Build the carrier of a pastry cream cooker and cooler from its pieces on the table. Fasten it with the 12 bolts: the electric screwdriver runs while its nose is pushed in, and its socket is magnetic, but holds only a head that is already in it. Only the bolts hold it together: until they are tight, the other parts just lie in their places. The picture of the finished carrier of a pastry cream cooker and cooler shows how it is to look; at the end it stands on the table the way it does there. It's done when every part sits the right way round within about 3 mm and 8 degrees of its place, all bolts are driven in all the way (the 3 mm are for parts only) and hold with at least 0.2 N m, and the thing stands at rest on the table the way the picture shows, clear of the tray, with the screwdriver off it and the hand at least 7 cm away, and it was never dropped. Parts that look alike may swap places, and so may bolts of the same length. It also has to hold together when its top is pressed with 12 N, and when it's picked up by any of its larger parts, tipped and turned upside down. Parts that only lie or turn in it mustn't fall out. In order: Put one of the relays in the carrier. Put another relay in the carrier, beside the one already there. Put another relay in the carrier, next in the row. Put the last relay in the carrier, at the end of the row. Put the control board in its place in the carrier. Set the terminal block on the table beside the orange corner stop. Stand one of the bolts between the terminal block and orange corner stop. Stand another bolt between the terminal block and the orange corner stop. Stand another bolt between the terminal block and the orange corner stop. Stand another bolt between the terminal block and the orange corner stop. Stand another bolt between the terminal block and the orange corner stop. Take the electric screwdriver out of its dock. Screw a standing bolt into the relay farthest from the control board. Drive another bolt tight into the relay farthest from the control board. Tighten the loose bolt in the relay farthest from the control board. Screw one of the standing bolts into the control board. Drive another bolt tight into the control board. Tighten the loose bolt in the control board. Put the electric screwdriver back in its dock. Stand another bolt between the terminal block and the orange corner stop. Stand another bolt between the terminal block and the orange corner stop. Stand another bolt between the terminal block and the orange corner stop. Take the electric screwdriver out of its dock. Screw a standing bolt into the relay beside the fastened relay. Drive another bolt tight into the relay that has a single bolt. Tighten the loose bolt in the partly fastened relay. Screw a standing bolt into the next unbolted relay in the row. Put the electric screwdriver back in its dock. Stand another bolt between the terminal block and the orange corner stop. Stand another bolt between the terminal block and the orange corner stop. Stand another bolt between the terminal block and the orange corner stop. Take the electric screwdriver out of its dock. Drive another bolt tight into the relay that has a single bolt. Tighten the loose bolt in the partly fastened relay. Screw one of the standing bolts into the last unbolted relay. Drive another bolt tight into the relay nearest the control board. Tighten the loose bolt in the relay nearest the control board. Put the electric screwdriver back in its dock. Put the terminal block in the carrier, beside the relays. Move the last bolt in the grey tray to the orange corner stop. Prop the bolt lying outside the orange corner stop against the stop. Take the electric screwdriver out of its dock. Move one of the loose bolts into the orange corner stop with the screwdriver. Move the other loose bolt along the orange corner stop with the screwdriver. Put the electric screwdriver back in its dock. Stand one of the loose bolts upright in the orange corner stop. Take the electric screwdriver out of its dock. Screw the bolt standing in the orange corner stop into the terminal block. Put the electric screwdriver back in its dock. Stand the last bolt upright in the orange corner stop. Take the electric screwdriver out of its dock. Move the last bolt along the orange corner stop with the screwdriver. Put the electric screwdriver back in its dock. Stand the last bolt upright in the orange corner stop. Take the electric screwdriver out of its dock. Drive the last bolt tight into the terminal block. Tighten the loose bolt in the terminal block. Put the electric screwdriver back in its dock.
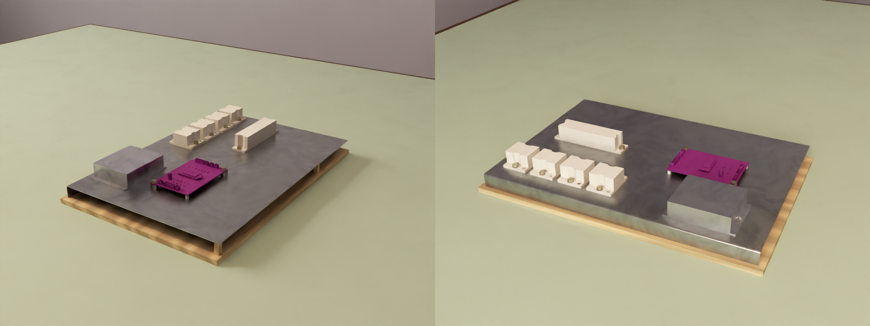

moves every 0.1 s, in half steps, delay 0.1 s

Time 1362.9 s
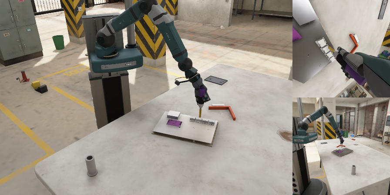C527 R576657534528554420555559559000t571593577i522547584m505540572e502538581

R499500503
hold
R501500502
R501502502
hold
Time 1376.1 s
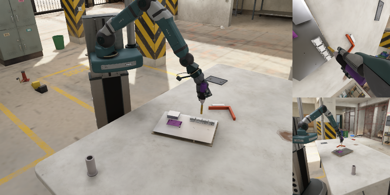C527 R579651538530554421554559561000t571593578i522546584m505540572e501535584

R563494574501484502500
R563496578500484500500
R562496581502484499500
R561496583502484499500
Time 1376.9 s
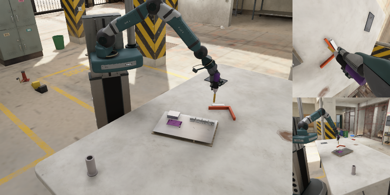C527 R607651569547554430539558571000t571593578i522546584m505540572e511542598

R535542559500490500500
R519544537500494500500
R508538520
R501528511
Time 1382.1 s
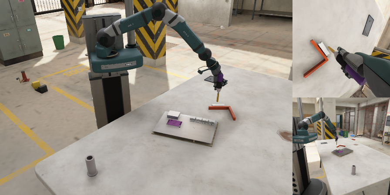C527 R615657582552554434533558574000t571593578i522546584m505540572e516550603

hold
R498498501
hold
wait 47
R487504505
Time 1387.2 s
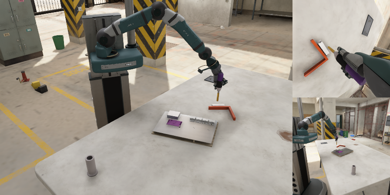C527 R615656581552555434533558574000t571593578i522546584m505540572e516550603

R471510508
R470518507
R479524504
R489526501
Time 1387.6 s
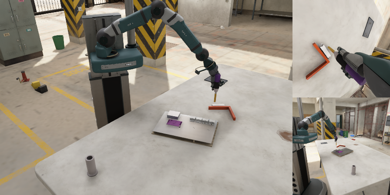C527 R610659582552554434533558574000t571593578i522546584m505540572e515548603

R496520500
R497512499
hold
hold
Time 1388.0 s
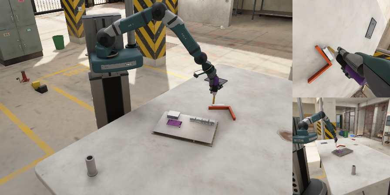C527 R609664582552554434533558574000t571593578i522546584m505540572e516551603

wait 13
R498498501
R499498498
hold
R500498500
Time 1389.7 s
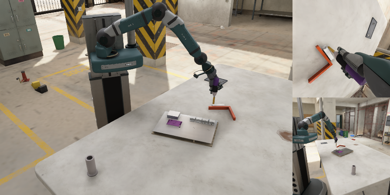C527 R609664581552554434533558574000t571593578i522546584m505540572e516551603

R500498500
hold
R499498503502500499500
R499498503
hold
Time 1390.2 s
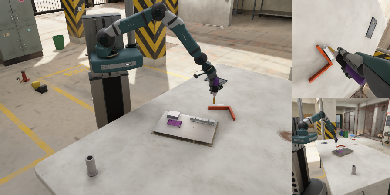C527 R609664581552554434534558574000t571593578i522546584m505540572e516551603

hold
hold
hold
hold
hold
hold
hold
hold
hold
hold
hold
R498498501
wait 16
R500498504
R499498507
R500498509
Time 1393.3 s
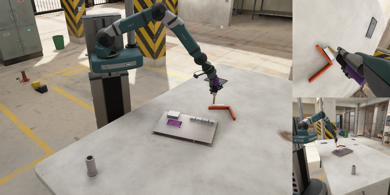C527 R609664581552554434534558574000t571593578i522546584m505540572e516551603

R500496509
R501492506
R499484503
R499476503
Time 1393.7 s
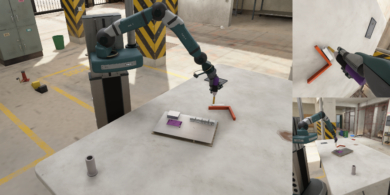C527 R609663582552554434534558574000t571593578i522546584m505540572e516550603

R498472501
R499470498
R499474498
R498486501
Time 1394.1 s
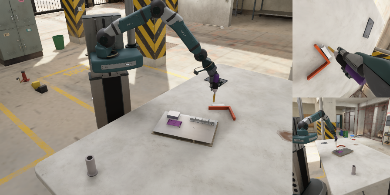C527 R609658582552554434534558574000t571593578i522546584m505540572e514547603

R499494503
hold
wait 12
E495500
E476497
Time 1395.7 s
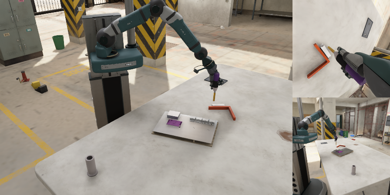C527 R609656582552554434534558574000t571593578i522546584m505540572e514546603

E448492
E415487
E385483
E362480
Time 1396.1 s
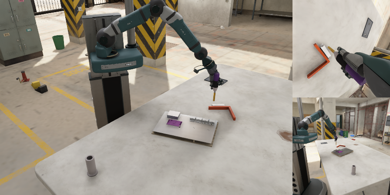C527 R609656582552554434534558574000t571593578i522546584m505540572e514546603

E349478
E347477
E354478
E372481
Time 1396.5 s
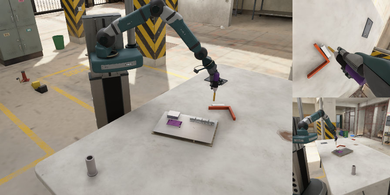C527 R609656582552554434534558574000t571593578i522546584m505540572e514546603

E399485
E432490
hold
hold
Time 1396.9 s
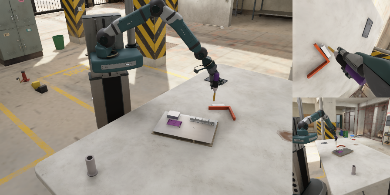C527 R609656582552554434534558574000t571593578i522546584m505540572e514546603

hold
hold
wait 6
R497496495
R487494472500504502500
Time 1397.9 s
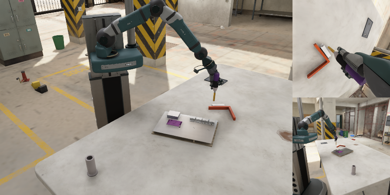C527 R609656582552554434534558574000t571593578i522546584m505540572e514546603

R475492449500510502500
R463494427502514500500
R456492414502516500500
R455492412500516500500
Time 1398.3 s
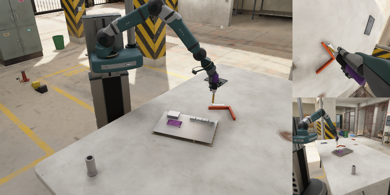C527 R604655571547554431538558572000t571593578i522546584m505540572e512543599

R453492413500516502500
R451492413500518502500
R447492412502518500500
R445490413500518500500
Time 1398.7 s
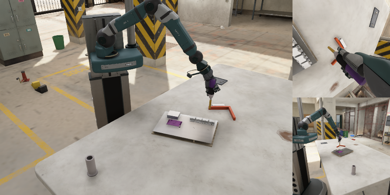C527 R594654552538554425547558567000t571593578i522546584m505540572e507540590

R443488413500518502500
R441488414500518502500
R440490416500518500500
R439490421500518500500
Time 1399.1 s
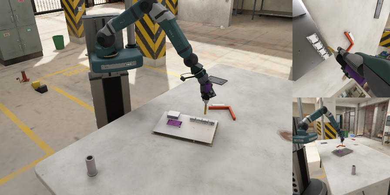C527 R581652534528554421555558560000t571593578i522546584m505540572e502537582

R435492424500518500500
R433492424500518500500
R431490425502518501500
R428488425502520501500
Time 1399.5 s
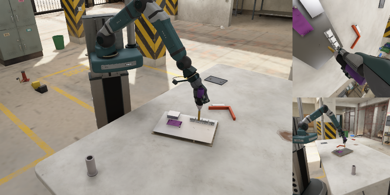C527 R566650515516554417564558551000t571593578i522546584m505540572e494534574

R425488424500520500500
R426490428500518500500
R425490432500518500500
R420488436500518500500
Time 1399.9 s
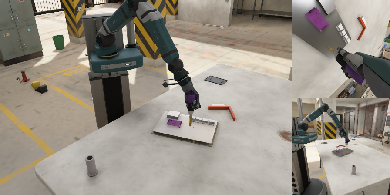C527 R552648501506554416570558542000t571593578i522546584m505540572e489533569

R417488434500520502500
R416490437500520502500
R416492437500520500500
R416492439500520500500
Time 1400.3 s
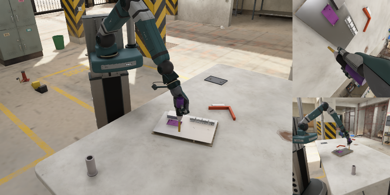C527 R532646485492554416575558531000t571593578i522546584m505540572e479531562

R417492442500518500500
R416492445500518502500
R412490446500520502500
R409490449500520500500
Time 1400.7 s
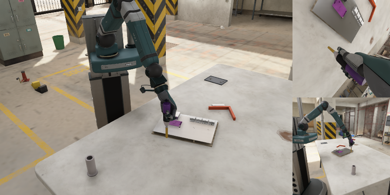C527 R516645474482554418578558522000t571593578i522546584m505540572e474531558

R407490451500520500500
R410490455500518500500
R409492459500518500500
R406492462502520500500
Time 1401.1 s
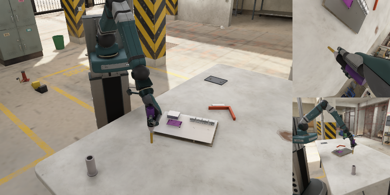C527 R496643464471554421581558510000t571593578i522546584m505540572e466530554

R404490464502520500500
R405490466500518500500
R403490469500518500500
R404490471500518500500
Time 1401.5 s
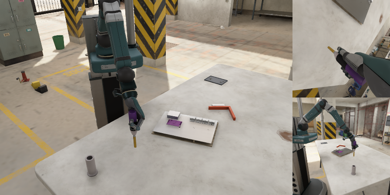C527 R473641455459554426581558497000t571593578i522546584m505540572e455530550

R402490471500518500500
R401490476502518501500
R400490480502518501500
R399490482500518500500
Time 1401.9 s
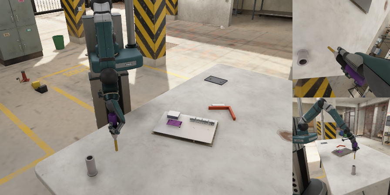C527 R454640450451554432580558488000t571593578i522546584m505540572e449531549

R401490484500518500500
R410490486500518500500
R425496488500514500500
R449506492500510500500
